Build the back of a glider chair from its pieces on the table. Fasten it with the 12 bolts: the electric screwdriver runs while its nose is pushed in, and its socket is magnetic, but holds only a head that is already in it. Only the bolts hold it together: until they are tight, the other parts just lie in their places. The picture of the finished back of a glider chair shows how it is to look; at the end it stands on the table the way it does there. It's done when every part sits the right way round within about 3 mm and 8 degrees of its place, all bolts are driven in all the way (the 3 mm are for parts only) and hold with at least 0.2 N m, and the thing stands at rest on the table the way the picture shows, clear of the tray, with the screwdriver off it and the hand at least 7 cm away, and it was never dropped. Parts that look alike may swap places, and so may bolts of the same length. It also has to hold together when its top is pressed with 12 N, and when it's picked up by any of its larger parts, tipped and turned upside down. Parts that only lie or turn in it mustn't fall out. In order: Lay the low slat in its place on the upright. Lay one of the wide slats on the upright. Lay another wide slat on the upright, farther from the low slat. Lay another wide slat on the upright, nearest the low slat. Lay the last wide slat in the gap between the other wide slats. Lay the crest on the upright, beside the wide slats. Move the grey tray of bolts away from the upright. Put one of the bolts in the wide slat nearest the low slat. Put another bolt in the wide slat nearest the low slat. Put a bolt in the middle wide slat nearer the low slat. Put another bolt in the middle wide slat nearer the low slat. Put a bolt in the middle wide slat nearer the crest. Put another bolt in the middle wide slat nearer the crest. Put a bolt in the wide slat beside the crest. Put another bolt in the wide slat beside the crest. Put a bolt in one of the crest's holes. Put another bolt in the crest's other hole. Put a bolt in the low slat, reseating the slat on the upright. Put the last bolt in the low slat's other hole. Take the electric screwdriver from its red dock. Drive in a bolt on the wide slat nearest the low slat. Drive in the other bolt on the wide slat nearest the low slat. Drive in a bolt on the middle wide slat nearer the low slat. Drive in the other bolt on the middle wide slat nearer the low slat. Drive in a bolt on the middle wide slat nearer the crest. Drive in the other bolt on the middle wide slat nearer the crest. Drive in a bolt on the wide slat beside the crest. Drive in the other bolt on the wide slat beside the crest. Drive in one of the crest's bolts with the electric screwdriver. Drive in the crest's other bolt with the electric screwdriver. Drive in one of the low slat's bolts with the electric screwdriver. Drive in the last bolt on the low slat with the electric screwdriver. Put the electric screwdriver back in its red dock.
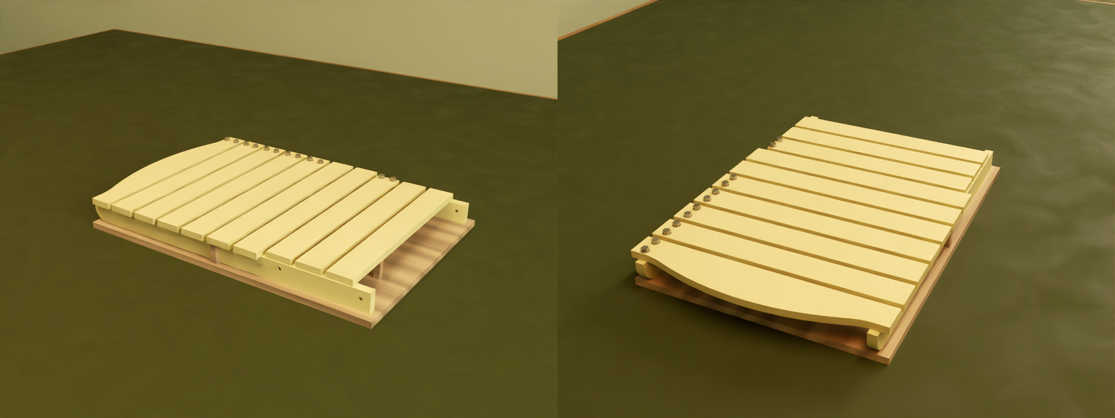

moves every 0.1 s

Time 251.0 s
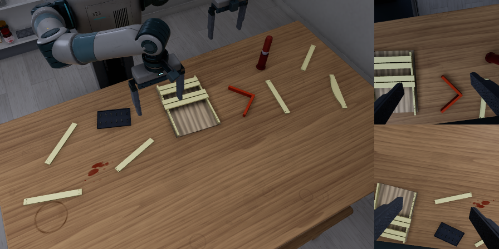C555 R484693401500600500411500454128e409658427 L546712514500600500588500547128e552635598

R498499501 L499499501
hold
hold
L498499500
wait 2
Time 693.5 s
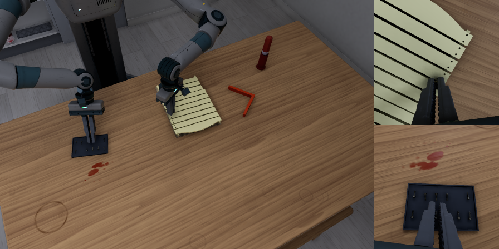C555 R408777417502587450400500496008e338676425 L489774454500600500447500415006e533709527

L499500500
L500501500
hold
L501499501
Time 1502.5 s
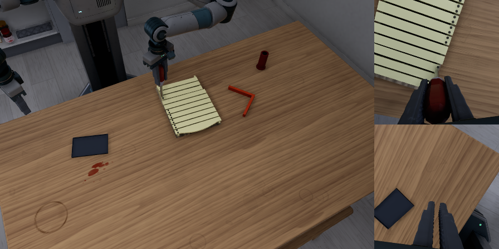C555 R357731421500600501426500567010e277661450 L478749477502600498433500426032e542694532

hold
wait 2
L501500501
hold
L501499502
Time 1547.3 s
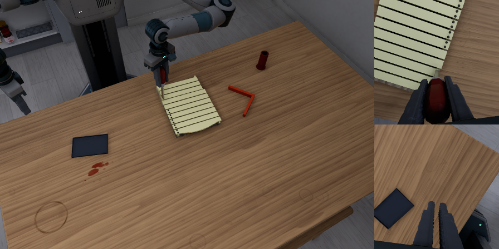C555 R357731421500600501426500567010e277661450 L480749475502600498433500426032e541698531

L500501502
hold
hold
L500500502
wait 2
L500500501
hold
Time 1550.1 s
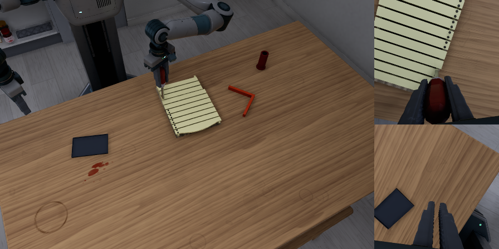C555 R357731421500600501426500567010e277662450 L480749474502600498433500426032e539703531

hold
hold
hold
hold
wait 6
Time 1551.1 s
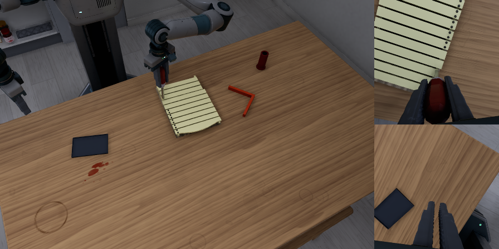C555 R357731421500600501426500567010e277662450 L480749474502600498433500426032e539703531

hold
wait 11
L500499501
L500501501
L500503502
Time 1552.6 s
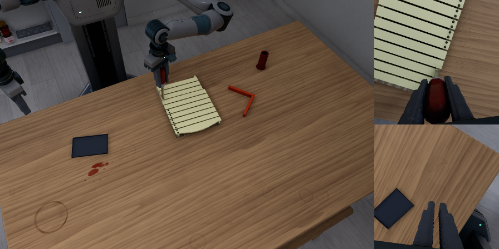C555 R357731421500600501426500567010e277662450 L480749474502600498433500426032e539703531

L500504501
hold
hold
hold
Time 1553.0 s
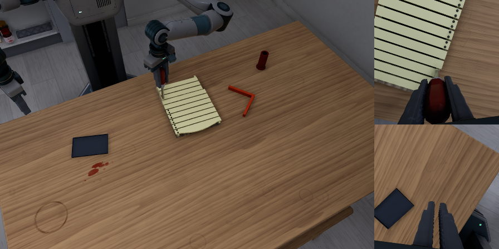C555 R357731421500600501426500567010e277662450 L480750474502600498433500426032e539704531

hold
hold
L500503502
hold
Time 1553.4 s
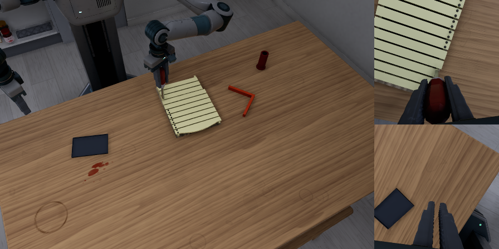C555 R357731421500600501426500567010e277662450 L480750475502600498433500426032e539704531

hold
hold
hold
hold
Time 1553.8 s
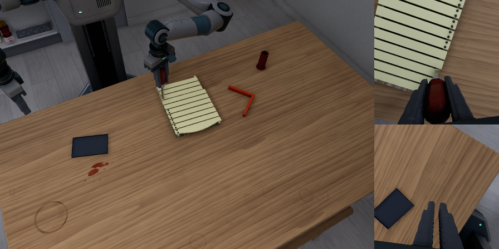C555 R357731421500600501426500567010e277662450 L479750475502600498433500426032e539704531

L500503501
hold
hold
hold
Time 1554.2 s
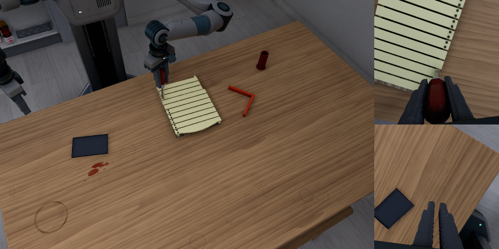C555 R357731421500600501426500567010e277662450 L479750475502600498433500426032e539704531

hold
L500503501
hold
hold
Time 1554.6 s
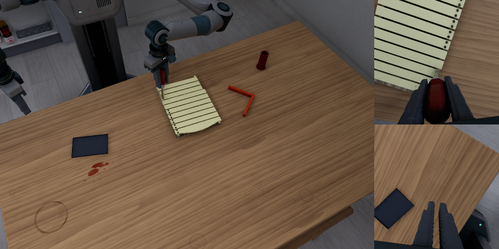C555 R357731421500600501426500567010e277662450 L479750474502600498433500426032e539704531

hold
hold
hold
L500503501
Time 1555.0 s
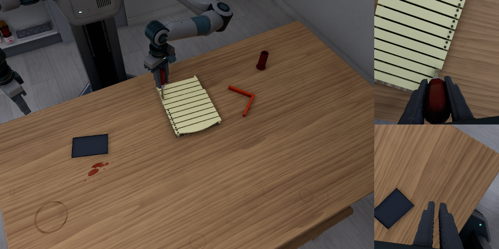C555 R357731421500600501426500567010e277662450 L479750474502600498433500426032e539704531

hold
hold
hold
hold
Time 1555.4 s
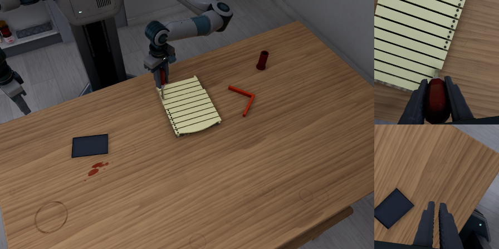C555 R357731421500600501426500567010e277662450 L479751474502600498433501426032e539704531

hold
L500503502
hold
hold
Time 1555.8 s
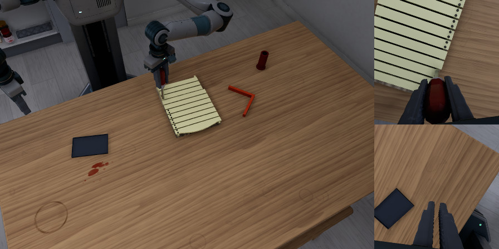C555 R357731421500600501426500567010e277662450 L479751475502600498433500426032e539704531

hold
L500503501
hold
hold
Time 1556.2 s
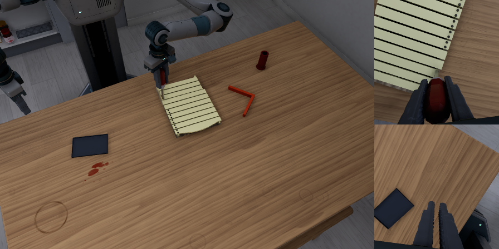C555 R357731421500600501426500567010e277662450 L480751474502600498433500426032e539704531

hold
hold
hold
L500503501
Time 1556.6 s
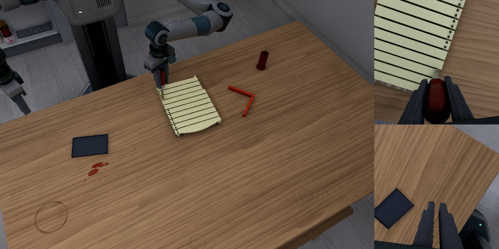C555 R357731421500600501426500567010e277662450 L480751474502600498433500426032e539704531

hold
hold
hold
hold
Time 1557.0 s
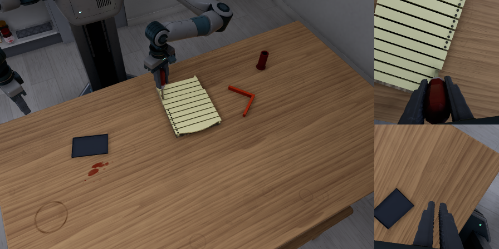C555 R357731421500600501426500567010e277662450 L480751474502600498433500426032e539704531

L500503502
hold
hold
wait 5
L500503501
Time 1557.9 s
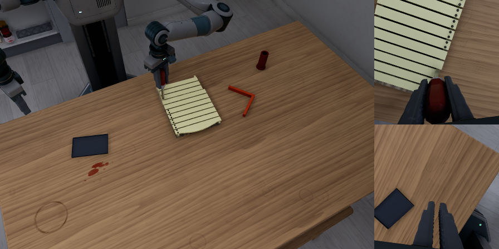C555 R357731421500600501426500567010e277662450 L480751475503600498433500426032e539705532

hold
hold
hold
hold
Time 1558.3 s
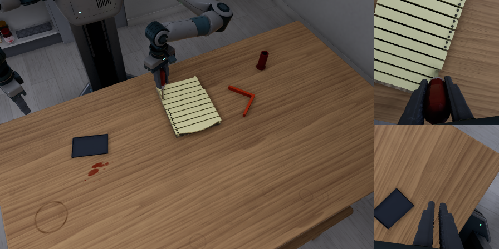C555 R357731421500600501426500567010e277662450 L480751474502600498433500426032e539705531

hold
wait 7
Le491525501
hold
hold
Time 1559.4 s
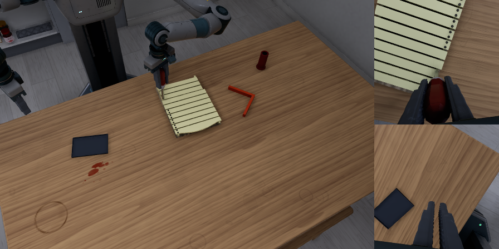C555 R357731421500600501426500567010e277661450 L479751474503600498433501426032e537709531

hold
hold
hold
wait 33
L500501501e502496501
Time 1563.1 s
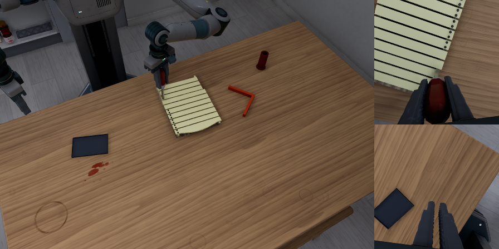C555 R357731421500600501426500567010e277661450 L480751474503600498433500426032e537710531

L502500502498500501500e506492505
L504500504496500504500e513491516
L506501507492500507500
L509501510488500510500
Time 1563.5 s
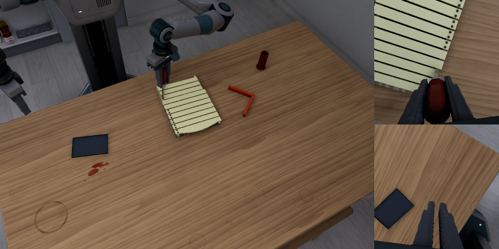C555 R357731421500600501426500567010e277661450 L481751476497600493433492426032e541708536

L510502512486500511500
L511502512487500511500
L509502511489500509500
L508502509491500507500
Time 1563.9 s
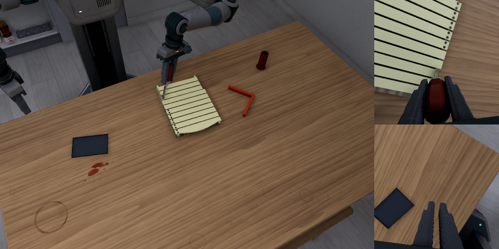C555 R357731421500600501426500567010e277661450 L484751480483596477436471429032e548711556

L506502506494500504500
L504500503
L501498500500500499500
L498496498504500496500
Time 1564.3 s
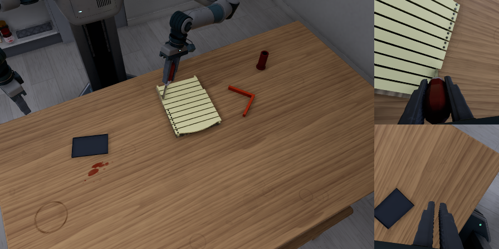C555 R357731421500600501426500567010e277661450 L485751480480595474436467430032e550711563

L497494497505500495500
L497493498503499496500
L498492500
L499490502
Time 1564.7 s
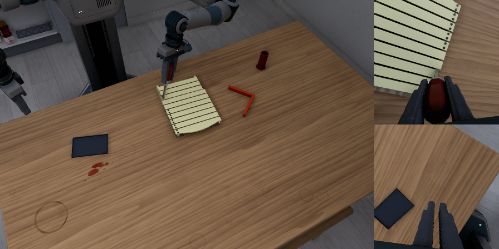C555 R357731421500600501426500567010e277661450 L484749479484596478436473428032e548710556

L501488503
L505486504500499500500
L511485507501497500500
L519484511502495500500e509485513
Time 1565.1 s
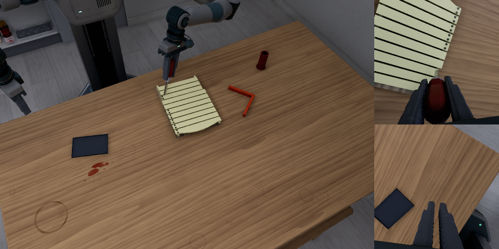C555 R357731421500600501426500567010e277661450 L487745481485596478437473427032e549708556

L528485515503492501500
L538487519504489501500
L546488523505487501500
L552489526505485500500
